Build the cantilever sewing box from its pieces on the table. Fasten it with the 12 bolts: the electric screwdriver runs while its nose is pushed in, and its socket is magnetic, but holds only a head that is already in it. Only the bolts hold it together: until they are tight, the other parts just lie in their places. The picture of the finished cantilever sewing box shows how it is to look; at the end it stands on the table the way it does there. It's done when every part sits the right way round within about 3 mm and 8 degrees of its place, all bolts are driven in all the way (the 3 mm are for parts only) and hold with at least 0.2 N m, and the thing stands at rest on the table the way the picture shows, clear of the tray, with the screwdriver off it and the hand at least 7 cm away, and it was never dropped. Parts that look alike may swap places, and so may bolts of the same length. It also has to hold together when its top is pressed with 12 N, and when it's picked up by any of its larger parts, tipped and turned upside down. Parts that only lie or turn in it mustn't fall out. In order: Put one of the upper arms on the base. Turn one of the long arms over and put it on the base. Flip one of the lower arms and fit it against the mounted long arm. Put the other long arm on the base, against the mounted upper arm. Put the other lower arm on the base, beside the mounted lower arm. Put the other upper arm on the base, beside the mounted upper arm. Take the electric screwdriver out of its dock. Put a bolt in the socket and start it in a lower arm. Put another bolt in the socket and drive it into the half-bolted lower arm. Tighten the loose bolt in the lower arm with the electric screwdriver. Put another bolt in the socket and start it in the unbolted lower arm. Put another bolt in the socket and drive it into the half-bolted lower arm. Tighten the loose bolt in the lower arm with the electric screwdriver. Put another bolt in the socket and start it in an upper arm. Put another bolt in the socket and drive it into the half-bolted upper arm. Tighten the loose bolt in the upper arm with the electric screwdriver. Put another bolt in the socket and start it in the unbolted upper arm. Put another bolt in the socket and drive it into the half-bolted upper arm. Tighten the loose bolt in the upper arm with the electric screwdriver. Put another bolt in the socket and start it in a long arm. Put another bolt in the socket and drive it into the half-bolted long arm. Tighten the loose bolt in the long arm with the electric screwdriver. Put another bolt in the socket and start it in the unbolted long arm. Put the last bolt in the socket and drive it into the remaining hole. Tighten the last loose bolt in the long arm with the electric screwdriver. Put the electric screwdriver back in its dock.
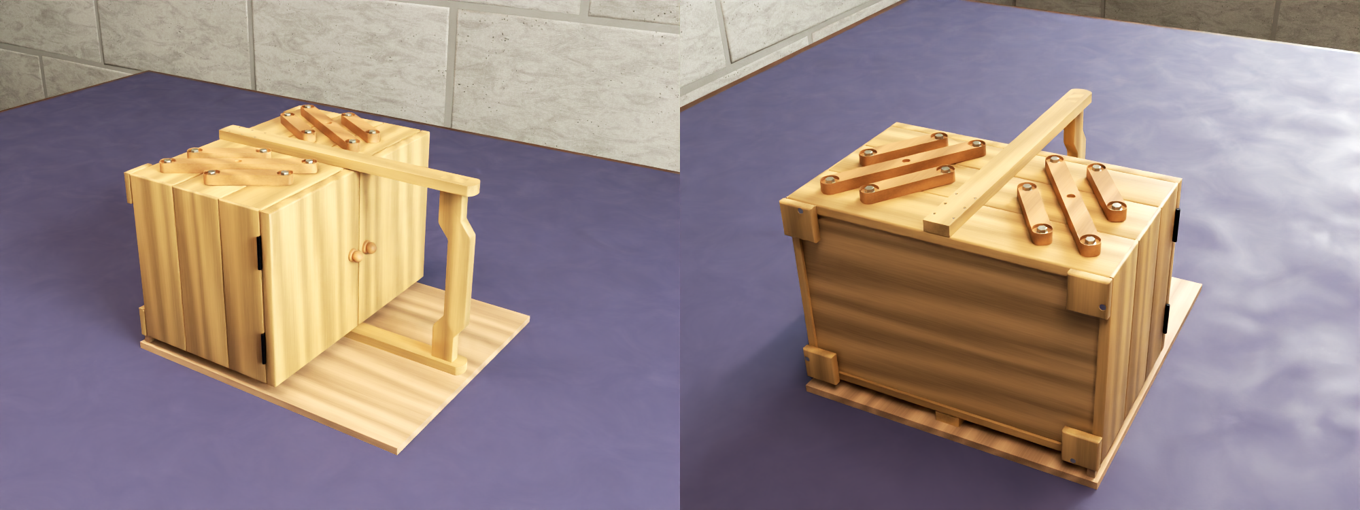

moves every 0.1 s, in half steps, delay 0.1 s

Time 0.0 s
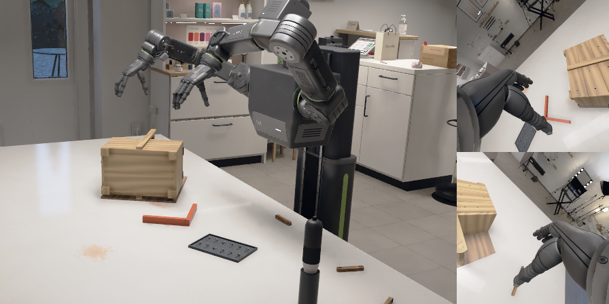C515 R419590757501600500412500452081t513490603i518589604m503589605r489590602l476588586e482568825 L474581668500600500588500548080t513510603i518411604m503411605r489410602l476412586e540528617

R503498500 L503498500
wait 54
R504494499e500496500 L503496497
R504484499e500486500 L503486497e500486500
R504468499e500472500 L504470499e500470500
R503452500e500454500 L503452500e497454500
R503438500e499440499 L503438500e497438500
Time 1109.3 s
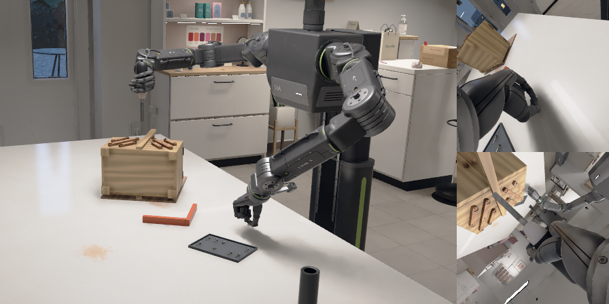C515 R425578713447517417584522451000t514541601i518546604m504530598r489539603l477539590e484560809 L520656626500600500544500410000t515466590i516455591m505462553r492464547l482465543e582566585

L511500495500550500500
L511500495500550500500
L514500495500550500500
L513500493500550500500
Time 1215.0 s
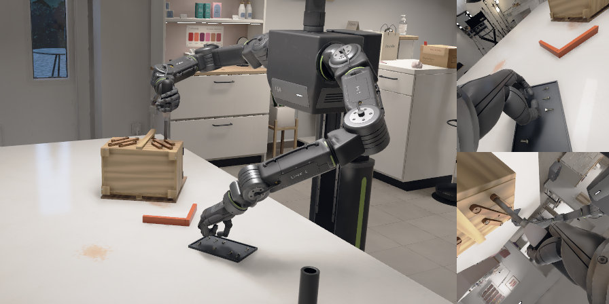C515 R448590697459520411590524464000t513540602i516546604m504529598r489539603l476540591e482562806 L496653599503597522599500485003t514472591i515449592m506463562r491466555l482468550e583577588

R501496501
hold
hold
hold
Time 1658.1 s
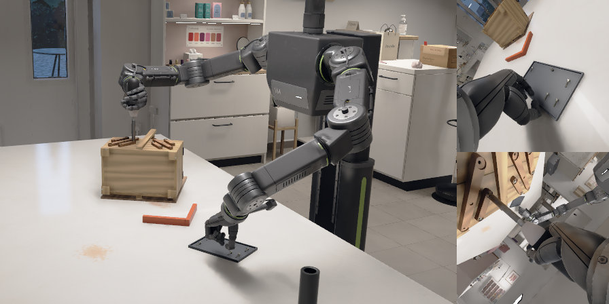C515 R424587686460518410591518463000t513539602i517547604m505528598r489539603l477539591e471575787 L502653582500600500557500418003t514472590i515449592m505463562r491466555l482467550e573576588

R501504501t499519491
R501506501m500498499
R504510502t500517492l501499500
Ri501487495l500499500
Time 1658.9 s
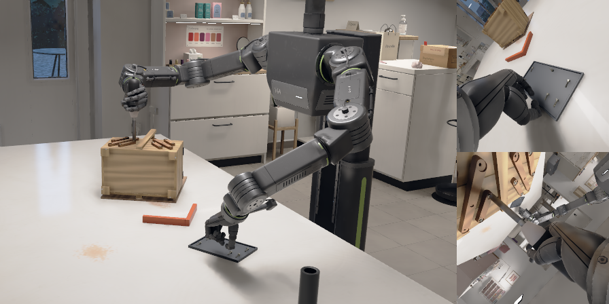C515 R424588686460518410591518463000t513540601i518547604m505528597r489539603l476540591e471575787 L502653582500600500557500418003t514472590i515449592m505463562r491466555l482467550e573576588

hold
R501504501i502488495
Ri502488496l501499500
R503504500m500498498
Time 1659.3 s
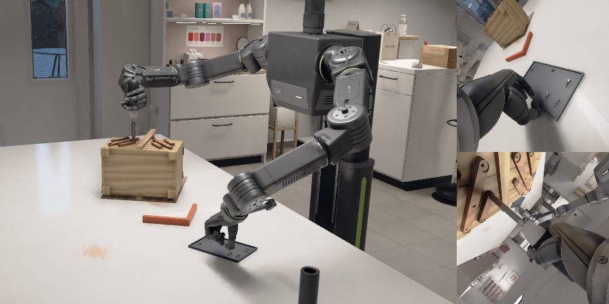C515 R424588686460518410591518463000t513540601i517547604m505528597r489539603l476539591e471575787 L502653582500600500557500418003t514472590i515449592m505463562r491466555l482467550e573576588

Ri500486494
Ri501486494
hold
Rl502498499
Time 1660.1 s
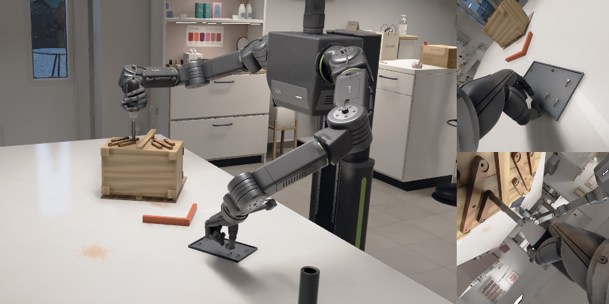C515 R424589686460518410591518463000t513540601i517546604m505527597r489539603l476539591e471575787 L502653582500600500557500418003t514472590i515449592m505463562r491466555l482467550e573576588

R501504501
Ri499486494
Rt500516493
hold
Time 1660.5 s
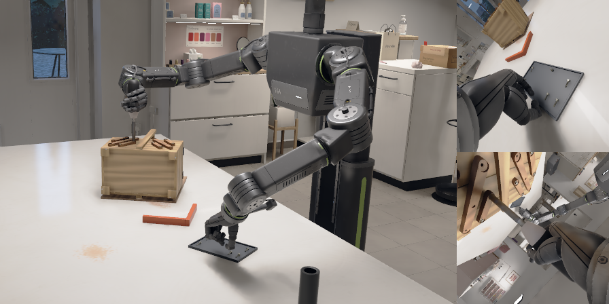C515 R424589686460518410591518463000t513540601i516547604m505527597r489539603l476539591e471575787 L502653582500600500557500418003t514472590i515449592m505463562r491466555l482467550e573576588

R501504501i501487495l501499500
Ri502488496
Ri501488495
Rt500517492i500486494l501498499
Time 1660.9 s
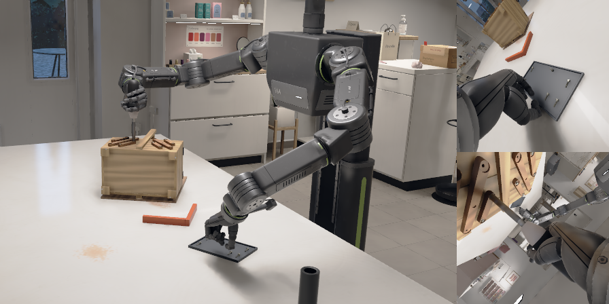C515 R424589686460518410591518463000t513540601i517547604m505527597r489539603l476540591e471575787 L502653582500600500557500418003t514472590i515449592m505463562r491466555l482467550e573576588

R501504501
Ri501487495
hold
hold
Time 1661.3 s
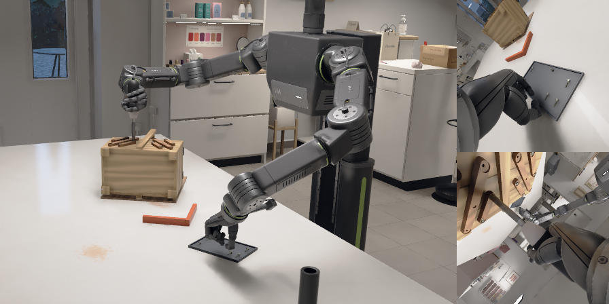C515 R424589686460518410591518463000t513540601i517547604m505527597r489539603l476539591e471575787 L502653582500600500557500418003t514472590i515449592m505463562r491466555l482467550e573576588

R501504501t500516493i499486494
hold
hold
R501504501i502488495
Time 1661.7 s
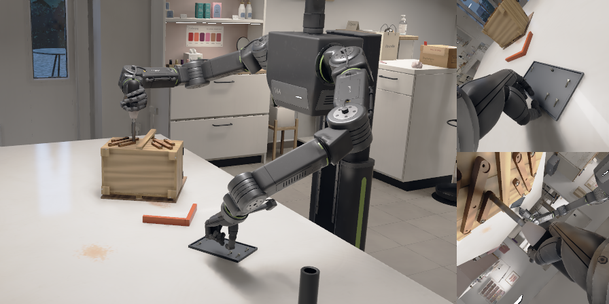C515 R424589686461518410591519464000t512539602i514547604m505527596r489539603l476539591e471575787 L502653582500600500557500418003t514472590i515449592m505463562r491466555l482467550e573576588

R503504503t501517492i503489496l500499500
hold
Ri501487495
R501504501t500516493i500486494
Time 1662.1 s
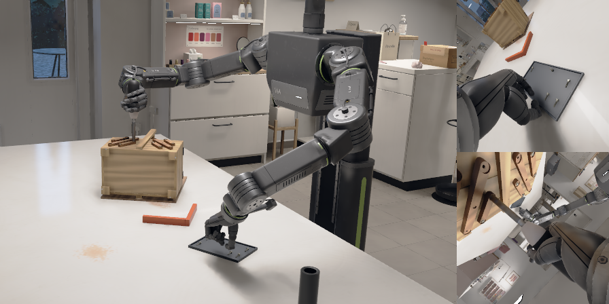C515 R424589686460518410591518463000t513540601i517547604m505527597r489539603l476540591e471575787 L502653582500600500557500418003t514472590i515449592m505463562r491466555l482467550e573576588

Rl501498499
R501502501
R501500501
R501498501
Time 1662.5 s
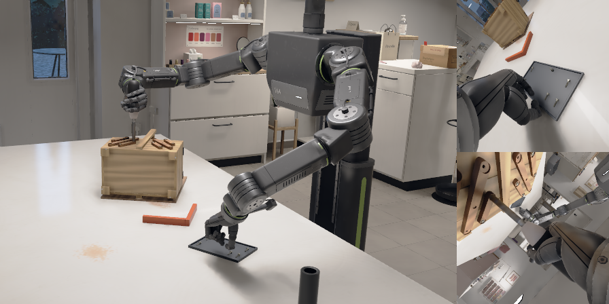C515 R424589686460518410591518463000t513540601i517547604m505527597r489539603l476539591e471575787 L502653582500600500557500418003t514472590i515449592m505463562r491466555l482467550e573576588

R501496501
hold
R503498503
hold
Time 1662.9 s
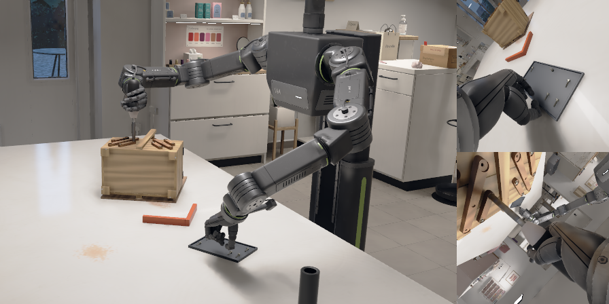C515 R424588686460518410591518463000t513540601i517547604m505527597r489539603l476539591e471575787 L502653582500600500557500418003t514472590i515449592m505463562r491466555l482467550e573576588

hold
hold
hold
Rt500515493i500487495m500499499l500499500
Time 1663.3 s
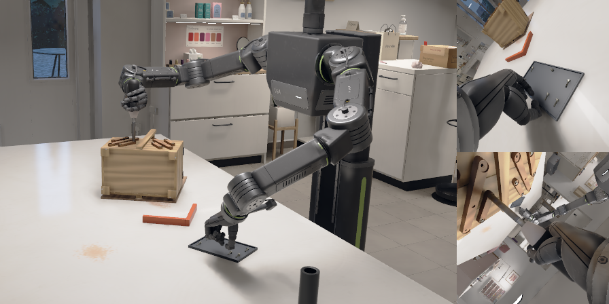C515 R424588686460518410591518463000t513540601i517547604m505527597r489539603l476539591e471575787 L502653582500600500557500418003t514472590i515449592m505463562r491466555l482467550e573576588

R501498501t500513495i500488496
R501494501t500512495i500489496m501500500
R501492501t499511496
R501490501i500489496
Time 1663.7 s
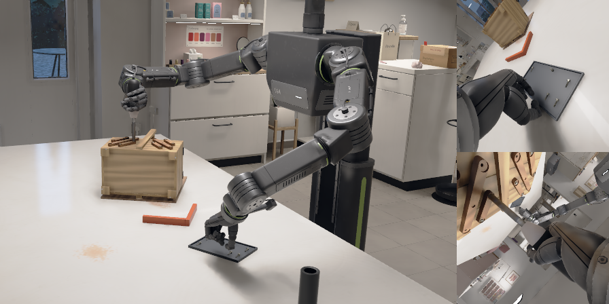C515 R424588686460518410591518463000t514540602i517547604m505528597r489539603l476540591e471575787 L502653582500600500557500418003t514472590i515449592m505463562r491466555l482467550e573576588

Rt499511496m500499499
hold
Rt499511496
R501496501m499500500
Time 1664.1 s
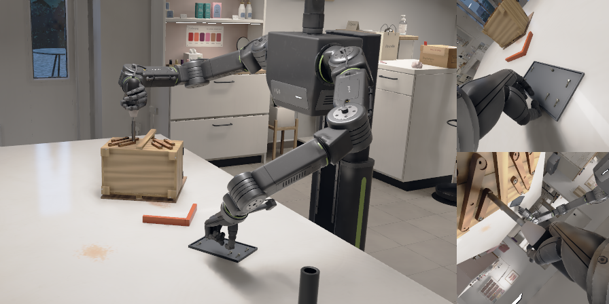C515 R424587686460517410591518463000t514539602i517547604m505527596r489539603l476540591e471575788 L502653582500600500557500418003t514472590i515449592m505463562r491466555l482467550e573576588

Rm500500501
Rt499511496
Rm500501501
Ri499490496m500500499
Rl501498499
hold
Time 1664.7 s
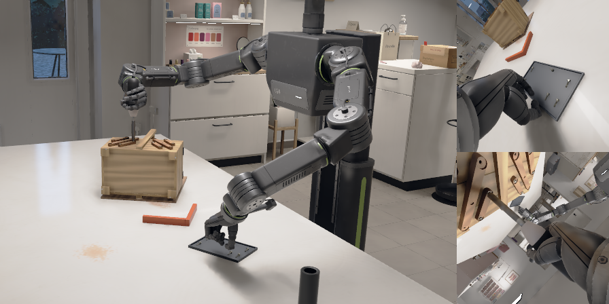C515 R424587686460518410591518463000t514539602i516547604m505528597r489539603l477540591e471575787 L502653582500600500557500418003t514472590i515449592m505463562r491466555l482467550e573576588

Rm500500501
Ri500491497l500499500
hold
hold
hold
Rm500499499
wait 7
Rt498511496
hold
Rl500498500
hold
hold
Rl500498499
hold
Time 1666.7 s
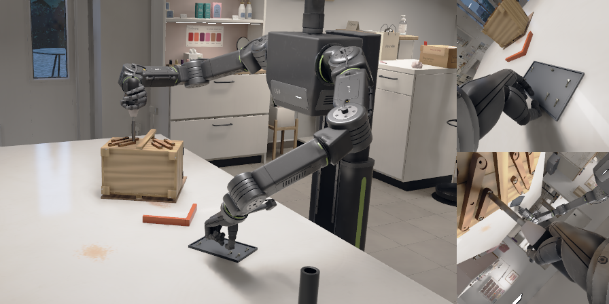C515 R424587686460518410591518463000t513539602i516547604m505528597r489539603l476540592e471575787 L502653582500600500557500418003t514472590i515449592m505463562r491466555l482467550e573576588

hold
hold
hold
hold
hold
Rl500498499
hold
hold
Rl500499500
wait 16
Rm500501500
hold
hold
Rm500499500
hold
Rt497511495
L503500503501500499500
Rt497511496 L504500502503498497500
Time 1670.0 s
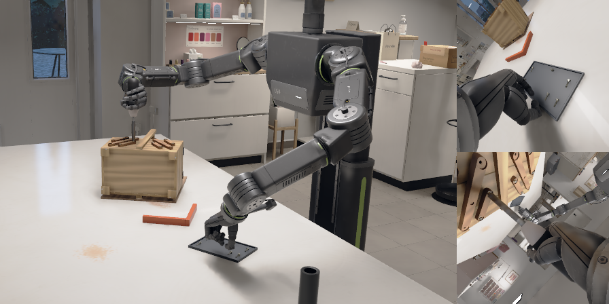C515 R424587686460518410591518463000t513539601i516547604m505528597r489539603l476540591e471575787 L502653582500600500557500418003t514472590i515449592m505463562r491466555l482467550e573576588

Ri501489496 L506502503504498493500
Rt498510496 L507504504506496492500
Rt498511496i500490497 L508506506509496489500
L510506507509494489500
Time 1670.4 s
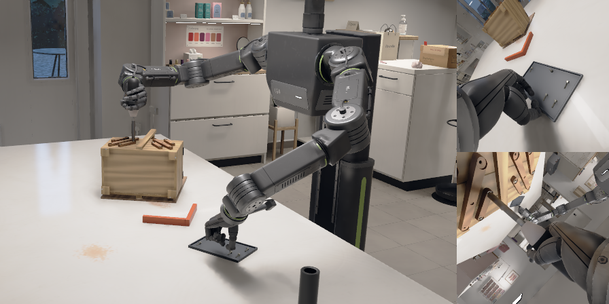C515 R424587686460518410591518463000t513539602i517547604m505528597r489539603l476540591e471575787 L503654583504600503559500419003t514472590i515449592m505463562r491466555l482467550e572577589

Ri499490496 L510506507510494488500
L508506506510494488500
L508506506510494488500
L508506506507494487500
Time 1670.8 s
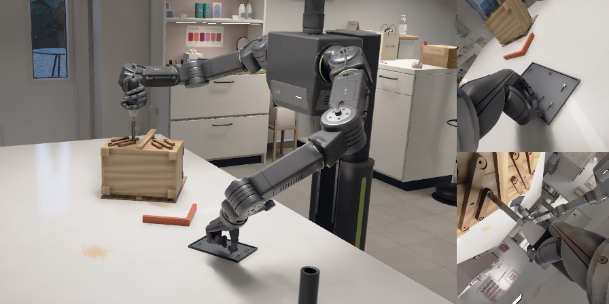C515 R424587686460518410591518463000t513539602i516547604m505528597r489539603l476540591e471575787 L504655584511599510561501421003t514472590i515449592m505463562r491466555l482467550e569578590

L508506506507494487500
L507504504506496492500
L506506503504498493500
L506508503
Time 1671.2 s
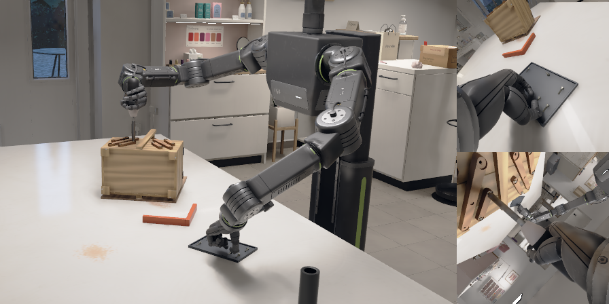C515 R424587686460518410591518463000t513539602i516547604m505528597r489539603l476540591e471575787 L505656585516598514563500423003t514472590i515449592m505463562r491466555l482467550e567579591

L504510502
L501510501
L501508501
Ri501491497 L501506501
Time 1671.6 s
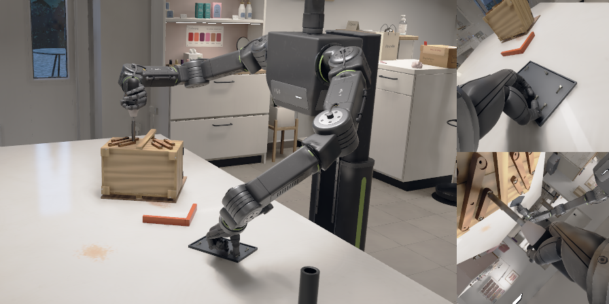C515 R424587686460518410591518463000t513539602i516547604m505528597r489539603l476540591e471575787 L505658585518597514563500423003t514472590i515449592m505463562r491466555l482467550e565580592

L501504501
Ri500491497
L501502501
L503502500
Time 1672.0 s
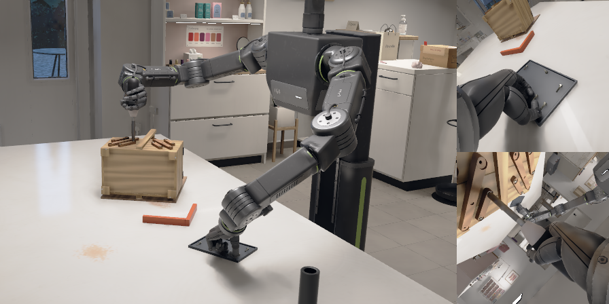C515 R424587686460518410591518463000t513539602i517547604m505528597r489539603l476540591e471575787 L505659585517597514563500423003t514472590i515449592m505463562r491466555l482467550e565581592

L503502500
L503502500
L501498501
hold
hold
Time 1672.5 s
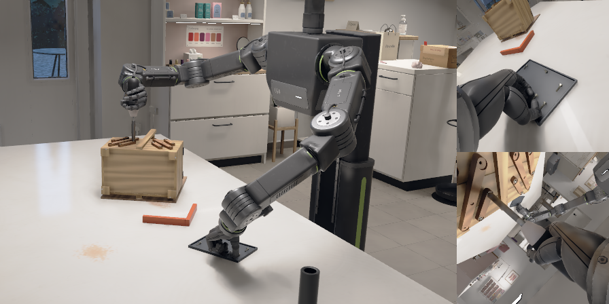C515 R424587686460518410591518463000t513539602i517547604m505528597r489539603l476540591e471575787 L505659585517597514563500423003t514472590i515449592m505463562r491466555l482467550e565581592

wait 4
L504500502
Rl501498499 L504502502i500501500
Lt500499499i500502499
Lt501497498i501504498m500500499r500500499l500500499
Rl500499500 Lt501495498i501506498m500500497r500500497l500500498
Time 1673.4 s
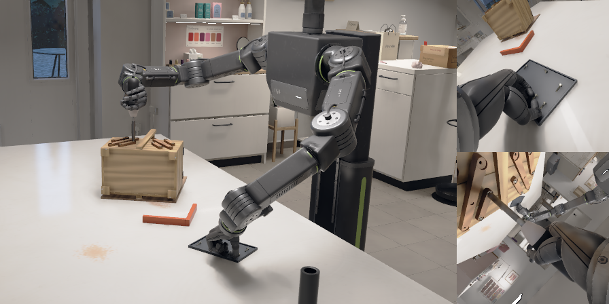C515 R424587686460518410591518463000t513539602i517547604m505528597r489539603l477539591e471575787 L505659585517597514563500423001t514471589i515451591m505463562r491466555l482467550e565581592

Ll501500498
L501500501t500496499m500500497l501500498
Lt500497500i500502500m500500497r500500498l501500498
Li500502499r500500498l500500498
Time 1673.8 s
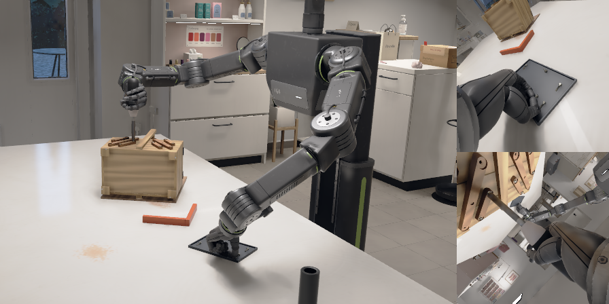C515 R424587686460518410591518463000t513539602i517547604m505528597r489539603l476540591e471575787 L505660585517597514563500423000t515467588i516455590m505463558r491466552l483467547e565581592

Lt500497499i500503499m500500497r500500498l500500498
Lt500496499r500500498l500500498
Lm500500498r500500498
Lm500500498r500499498l500499498
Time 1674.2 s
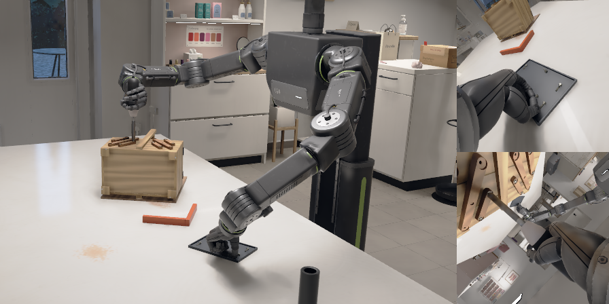C515 R424587686460518410591518463000t513539602i517547604m505528597r489539603l476540591e471575787 L505660585517597514563500423000t515466589i516455590m506463555r492467550l482467545e565581592

Rm500499499 Lr500499498
Lt500499500i500502499m500499499r500499499
Lm500499501r500499500l500499500
Ll500499501
L504496502m500500502r500499501
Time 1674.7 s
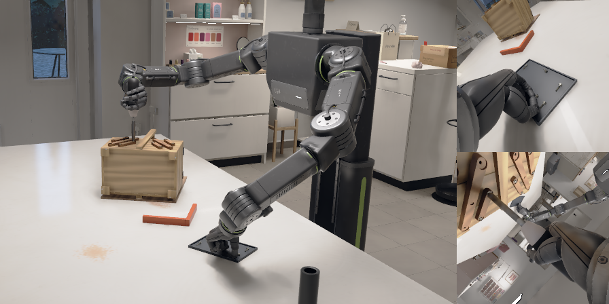C515 R424587686460518410591518463000t513539602i517547604m505528597r489539603l476540591e471575787 L505660585517597514563500423000t515466589i516455590m506462554r492465548l482466544e565581592

L504492502
L503486503t500498500
L501482501t501497499i501503499
Rl501498499 L501480501t501496498i501504498m500500499r500500499
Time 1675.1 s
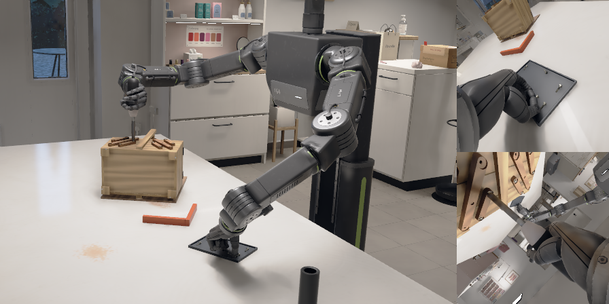C515 R424587686460518410591518463000t513539602i517547604m505528597r489539603l476540591e471575787 L505658585518597514563500423000t515466589i516455591m506463555r492465549l482465545e566580591

L501482501i501505498l500500499
L501486501t500495498m500500498r500499498
Rl500499500 Ll500500499
hold
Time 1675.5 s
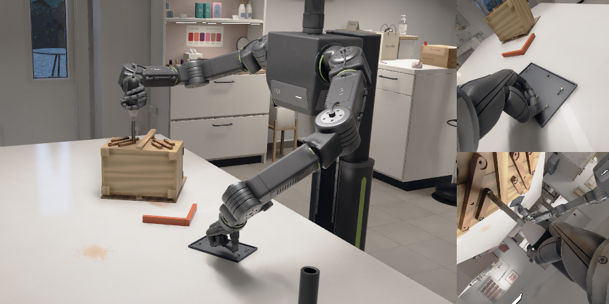C515 R424587686460518410591518463000t513539602i517547604m505528597r489539603l477540591e471575787 L505656585517597514563500423000t515466590i516455591m506463554r492464548l482465544e567579591

hold
Lt501495497
hold
Lm500500499
hold
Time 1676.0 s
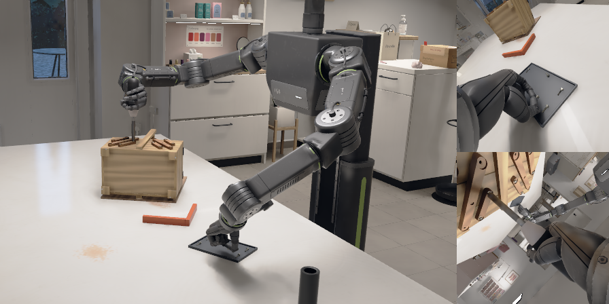C515 R424587686460518410591518463000t513539602i517547604m505528597r489539603l476540591e471575787 L505656585517597514563500423000t515466590i516455591m506463552r492464547l482465543e567579591

hold
hold
hold
hold
Rm501500500
Rl501498499
hold
Rm500499499
Rm500498499
Rl500499500
Rm500499499
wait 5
Rl501498499
hold
hold
hold
Rl500499500
hold
hold
hold
hold
Rm499500500
hold
hold
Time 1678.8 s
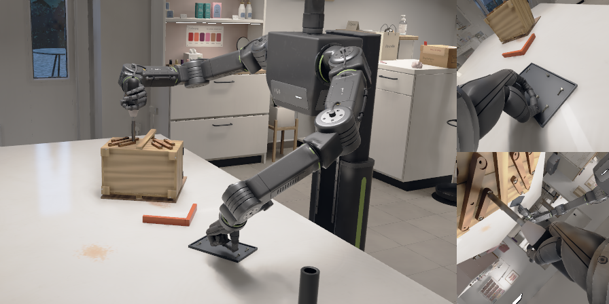C515 R424587686460518410591518463000t513539602i517547604m504528597r489539603l476540591e471575787 L505656585517597514563500423000t515466590i516455591m506463552r492464547l482465543e567579591

Rm500501501
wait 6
Rm501500500
hold
Rm500499500
Rm500498499
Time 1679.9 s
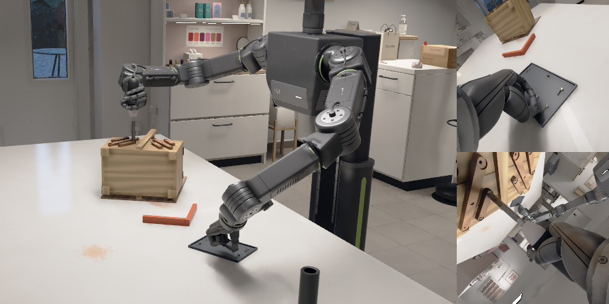C515 R424587686460518410591518463000t513539602i517547604m505528597r489539603l476540591e471575787 L505656585517597514563500423000t515466590i516455591m506463552r492464547l482465543e567579591

hold
Rm500499499
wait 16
Lt502494497
hold
hold
hold
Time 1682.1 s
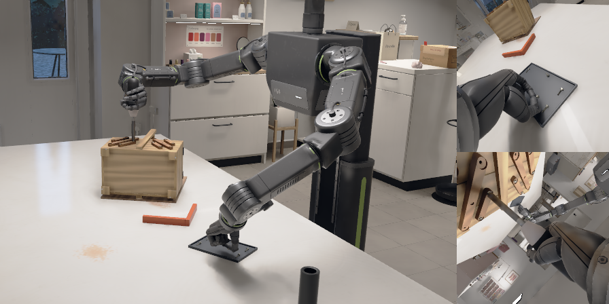C515 R424587686460518410591518463000t513539602i517547604m505528597r489539603l476540591e471575787 L505656585517597514563500423000t516466590i516455591m506463552r492464547l482465543e567579591

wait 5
Lt501494496
hold
hold
hold
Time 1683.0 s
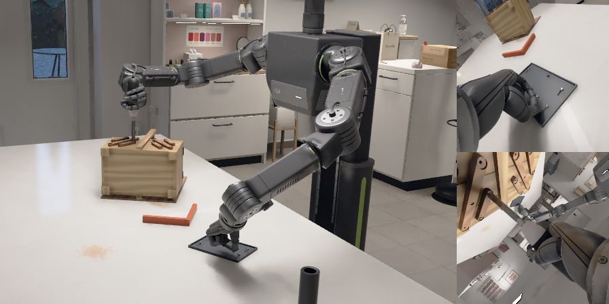C515 R424587686460518410591518463000t513539602i517547604m505528597r489539603l476540591e471575787 L505656585517597514563500423000t516466590i516455591m506463552r492464547l482465543e567579591

hold
hold
Rl501498499
hold
hold
hold
Rl500499500
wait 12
Li500504498
hold
hold
Li501504498
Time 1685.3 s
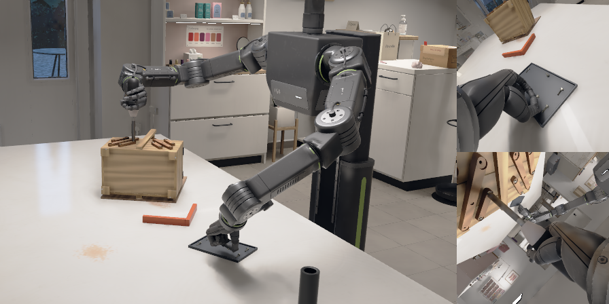C515 R424587686460518410591518463000t513539602i517547604m505528597r489539603l476540591e471575787 L505656585517597514563500423000t516466590i516455591m506463552r492464547l482465543e567579591

hold
Lt500494496
hold
hold
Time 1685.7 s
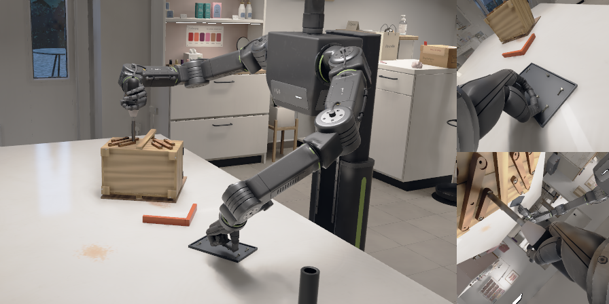C515 R424587686460518410591518463000t513539602i517547604m505528597r489539603l476540591e471575787 L505656585517597514563500423000t515466590i516455591m506463552r492464547l482465543e567579591

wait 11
Ri500491497
hold
hold
hold
hold
hold
